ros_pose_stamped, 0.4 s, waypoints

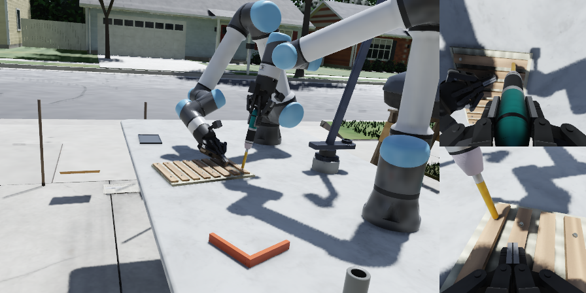R 404 -53 37, -37 77 -52, 90 43 -1, 0. L 314 -3 196, 23 5 -97, -26 97 -1, 29. Camera 846 1185 443, -31 -91 -26, -95 31 7
right_pose: {position: {x: 0.4039, y: -0.0530, z: 0.0368}, orientation: {x: -0.468, y: -0.736, z: -0.259, w: 0.414}}
right_gripper: {position: 0.0000}
left_pose: {position: {x: 0.3140, y: -0.0034, z: 0.1965}, orientation: {x: -0.130, y: 0.984, z: 0.009, w: 0.120}}
left_gripper: {position: 0.0293}

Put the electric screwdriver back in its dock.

right_pose: {position: {x: 0.4030, y: -0.0529, z: 0.0309}, orientation: {x: -0.471, y: -0.738, z: -0.254, w: 0.411}}
left_pose: {position: {x: 0.3148, y: -0.0033, z: 0.1936}, orientation: {x: -0.240, y: 0.963, z: -0.001, w: 0.119}}
left_gripper: {position: 0.0198}
